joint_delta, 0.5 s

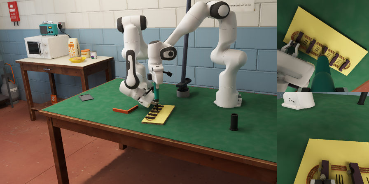R joints 26 26 3 147 97 61 7, 324 -52 40, -27 86 -44, 95 31 0, 2. L joints 19 3 26 136 -2 40 1, 411 3 201, 0 -1 -100, 71 70 0, 34. Camera 1935 900 729, -79 -54 -30, -54 84 -7

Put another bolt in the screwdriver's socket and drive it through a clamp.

R501503501498502499498498 L504462507464525571444467
